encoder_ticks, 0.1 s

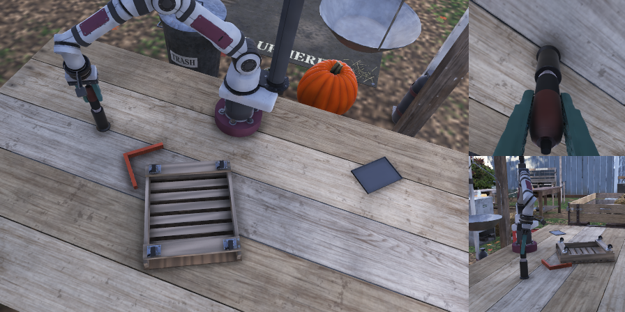R joints 58 40 81 -32 71 79, 213 -423 142, -16 -9 -98, 50 -87 0, 30. Camera 806 200 986, -54 -13 -83, -33 94 7
2704,2507,2966,1683,2852,2950,30

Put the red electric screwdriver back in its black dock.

2702,2508,2967,1684,2849,2951,0
